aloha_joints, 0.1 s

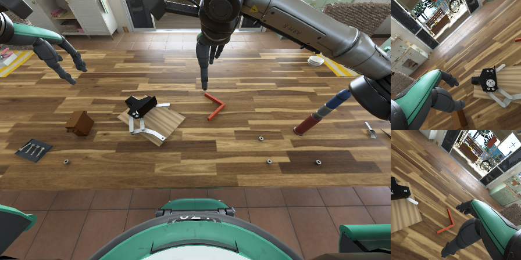R joints 92 32 -69 115 -125 100 -107, 487 -30 278, 0 0 -100, 100 0 0, 96, tips 15 -12 123, 21 106 124, 4 106 125, -13 107 122, -28 104 102. L joints 37 70 -5 120 67 -90 29, 477 340 283, 0 1 -100, -100 1 0, 44, tips 16 -24 127, 22 -80 127, 6 -86 126, -10 -40 60, -21 -40 54. Torso joints 230. Base. Head -1 49. Camera 136 -1 507, 54 -1 -84, -1 -100 0
[0.650, 1.218, -0.080, 2.100, 1.162, -1.564, 0.504, 0.46, 0.016, -0.024, 0.127, 0.022, -0.080, 0.127, 0.006, -0.086, 0.126, -0.010, -0.040, 0.060, -0.021, -0.040, 0.054, 1.601, 0.552, -1.201, 2.006, -2.178, 1.752, -1.866, 1.00, 0.015, -0.012, 0.123, 0.021, 0.106, 0.124, 0.004, 0.106, 0.125, -0.013, 0.107, 0.122, -0.028, 0.104, 0.102, 0.230, 0.000, 0.000, 0.000, -0.013, 0.854]

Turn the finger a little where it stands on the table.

[0.742, 1.101, -0.262, 2.111, 1.023, -1.562, 0.577, 0.57, 0.015, -0.012, 0.125, 0.023, -0.078, 0.126, 0.007, -0.080, 0.125, -0.010, -0.040, 0.062, -0.021, -0.040, 0.057, 1.601, 0.553, -1.201, 2.006, -2.178, 1.752, -1.866, 1.00, 0.015, -0.012, 0.123, 0.021, 0.106, 0.124, 0.004, 0.106, 0.125, -0.013, 0.107, 0.122, -0.028, 0.104, 0.102, 0.230, 0.000, 0.000, 0.000, -0.013, 0.854]
